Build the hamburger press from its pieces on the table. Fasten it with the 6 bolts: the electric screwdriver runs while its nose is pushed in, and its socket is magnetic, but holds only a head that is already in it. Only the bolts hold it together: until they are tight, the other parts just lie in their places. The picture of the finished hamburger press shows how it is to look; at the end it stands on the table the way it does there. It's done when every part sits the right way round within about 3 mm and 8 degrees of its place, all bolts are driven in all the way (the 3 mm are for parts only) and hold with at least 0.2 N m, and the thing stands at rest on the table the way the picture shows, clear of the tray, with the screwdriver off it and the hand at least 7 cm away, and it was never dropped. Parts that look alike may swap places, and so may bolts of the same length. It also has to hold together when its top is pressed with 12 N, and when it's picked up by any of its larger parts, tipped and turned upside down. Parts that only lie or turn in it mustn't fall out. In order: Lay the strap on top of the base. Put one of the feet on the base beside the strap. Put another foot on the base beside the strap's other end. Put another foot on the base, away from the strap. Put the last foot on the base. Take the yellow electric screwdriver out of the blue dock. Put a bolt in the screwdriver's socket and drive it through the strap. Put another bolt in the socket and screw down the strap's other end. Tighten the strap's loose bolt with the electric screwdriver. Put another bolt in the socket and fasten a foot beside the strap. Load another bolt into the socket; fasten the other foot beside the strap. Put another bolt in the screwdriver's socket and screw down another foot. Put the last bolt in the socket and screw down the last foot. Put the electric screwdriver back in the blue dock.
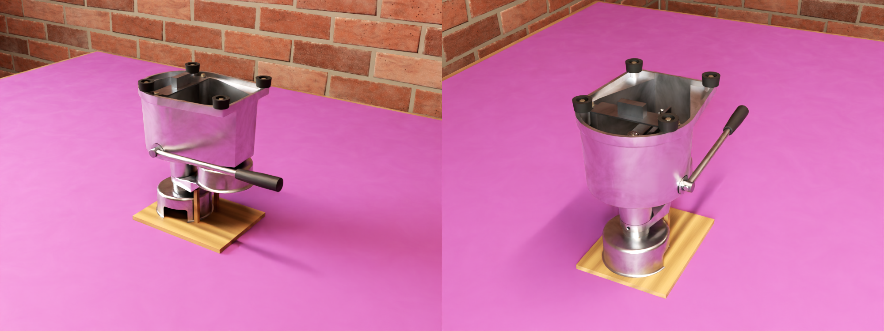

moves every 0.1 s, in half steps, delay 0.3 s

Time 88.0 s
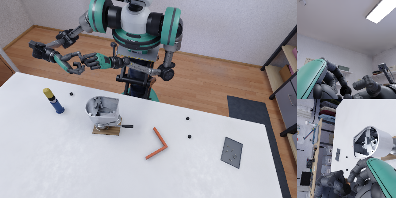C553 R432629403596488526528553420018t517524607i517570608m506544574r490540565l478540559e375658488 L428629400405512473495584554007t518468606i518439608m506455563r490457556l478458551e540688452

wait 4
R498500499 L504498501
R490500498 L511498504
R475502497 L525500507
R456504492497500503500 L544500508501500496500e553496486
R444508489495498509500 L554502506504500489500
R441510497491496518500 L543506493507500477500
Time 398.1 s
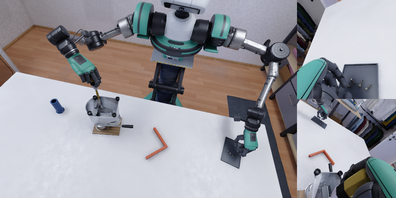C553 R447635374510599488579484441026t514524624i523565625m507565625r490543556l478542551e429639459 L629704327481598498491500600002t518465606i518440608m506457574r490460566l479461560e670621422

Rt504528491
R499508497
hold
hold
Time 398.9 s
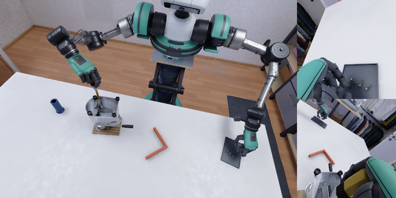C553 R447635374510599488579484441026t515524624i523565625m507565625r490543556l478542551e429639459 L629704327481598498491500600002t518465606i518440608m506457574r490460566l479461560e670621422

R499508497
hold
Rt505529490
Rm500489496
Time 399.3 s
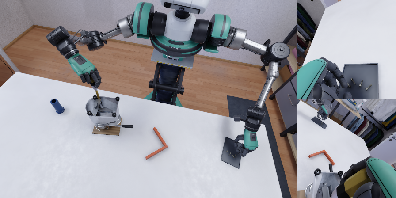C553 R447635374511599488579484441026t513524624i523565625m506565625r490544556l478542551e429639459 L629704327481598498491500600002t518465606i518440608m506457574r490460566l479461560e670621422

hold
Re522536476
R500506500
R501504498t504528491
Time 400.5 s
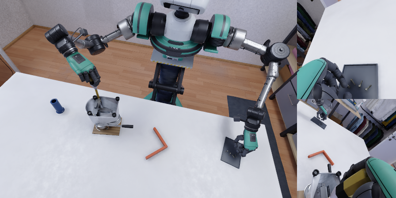C553 R447632374510599488579484441027t516523624i523566625m507565625r490544556l478542551e432641453 L629704327481598498491500600002t518465606i518440608m506457574r490460566l479461560e670621422

hold
hold
R502496501
hold
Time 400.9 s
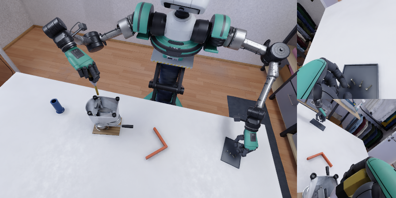C553 R447627374510599488579484441027t516524624i523566625m507565625r490544556l478542551e430637454 L629704327481598498491500600002t518465606i518440608m506457574r490460566l479461560e670621422

hold
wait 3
Ri499485495
hold
hold
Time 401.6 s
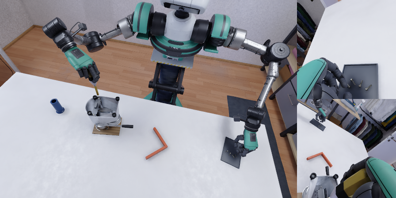C553 R447627374511599488579484441027t516524624i523566625m507565625r490544556l478542551e430637454 L629704327481598498491500600002t518465606i518440608m506457574r490460566l479461560e670621422

Rt502528490
R501498498500502500500
R499498491500508500500
R499496480500516500500t502528491
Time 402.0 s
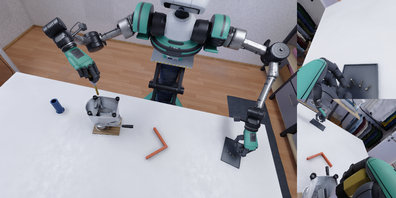C553 R447627374511599488579484441026t515524624i524565625m507565625r490544556l478542551e430637454 L629704327481598498491500600002t518465606i518440608m506457574r490460566l479461560e670621422

R499494470500526500500
R498494461499532502500
R497494458497534501500
R498494456498534499500m499488495
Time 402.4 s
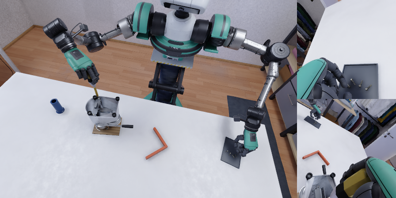C553 R447627371510599487574484434026t515524624i524565625m507565625r490544556l478542551e430637453 L629704327481598498491500600002t518465606i518440608m506457574r490460566l479461560e670621422

R500492455498534499500
R500494455499534502500
R498496454499534502500
R499500457500532500500
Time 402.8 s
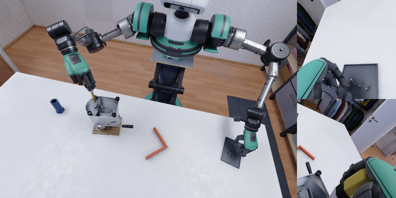C553 R446627362506599485556484419026t515524624i524565625m507565625r490544556l478542551e431637451 L629704327481598498491500600002t518465606i518440608m506457574r490460566l479461560e670621422

R500506461498530499500
R500510472497522501500t503529491
R501514487
R503510499
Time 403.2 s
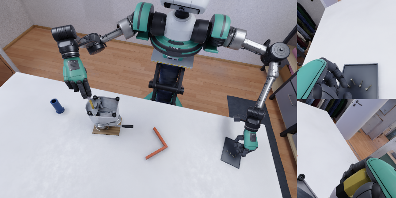C553 R446627353502599485535485408026t515524624i524565625m507565625r490544556l478542551e433636446 L629704327481598498491500600002t518465606i518440608m506457574r490460566l479461560e670621422

R501504503i497485495
Rt504529490
hold
hold
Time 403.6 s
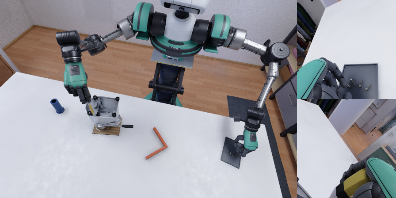C553 R446630350501599484529484406026t515524624i524565625m507565625r490544556l478542551e433637446 L629704327481598498491500600002t518465606i518440608m506457574r490460566l479461560e670621422

hold
hold
hold
hold
hold
hold
Rt503528491
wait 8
R499498502
R499502502
R499506502
R501506503t502529490
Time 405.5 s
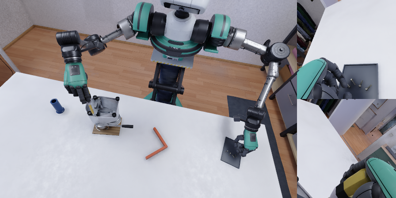C553 R446630350501599484529484406027t515524624i523566625m507565625r490544556l478542551e433637446 L629704327481598498491500600002t518465606i518440608m506457574r490460566l479461560e670621422

R501506503
R501506503
R501508503t503528491
R500508500
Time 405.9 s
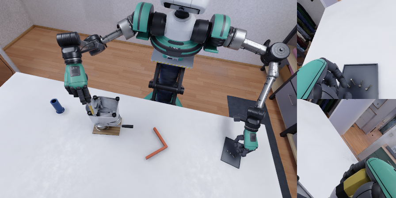C553 R446631350501599484529484406026t515524624i523566625m507565625r490544556l478542551e433638447 L629704327481598498491500600002t518465606i518440608m506457574r490460566l479461560e670621422

R500506500
R502496501
R501492503
hold
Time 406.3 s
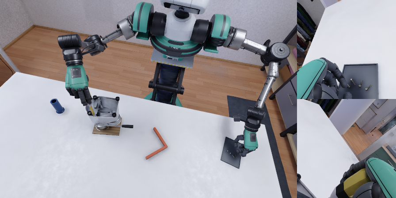C553 R446633350501599483529484406026t515524624i523566625m507565625r490544556l478542551e433639448 L629704327481598498491500600002t518465606i518440608m506457574r490460566l479461560e670621422

hold
hold
hold
hold
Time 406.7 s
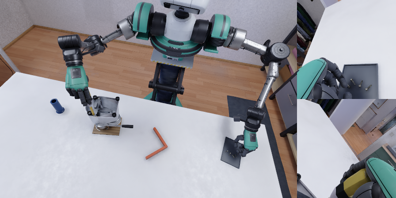C553 R446634350501599484529484406027t515524624i523566625m507565625r490544556l478542551e433639448 L629704327481598498491500600002t518465606i518440608m506457574r490460566l479461560e670621422

hold
hold
hold
hold
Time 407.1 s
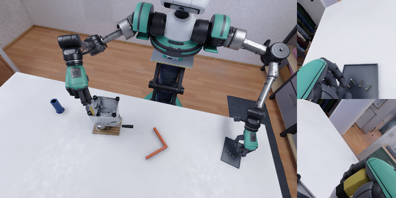C553 R446633350501599484529484406026t515524624i523566625m507565625r490544556l478542551e433639448 L629704327481598498491500600002t518465606i518440608m506457574r490460566l479461560e670621422

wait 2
R500500500
R500504500
R500508500
R501508503
R500510500
R500510500
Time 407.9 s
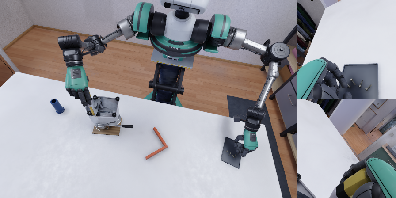C553 R446634350501599483529484406026t515524624i523566625m507565625r490544556l478542551e433639448 L629704327481598498491500600002t518465606i518440608m506457574r490460566l479461560e670621422

hold
hold
R498508499
R498510499
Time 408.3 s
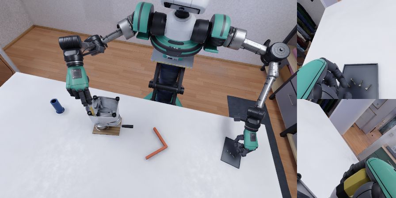C553 R446634350501599483529484406026t515524624i523565625m507565625r490544556l478542551e433639448 L629704327481598498491500600002t518465606i518440608m506457574r490460566l479461560e670621422

hold
hold
hold
hold
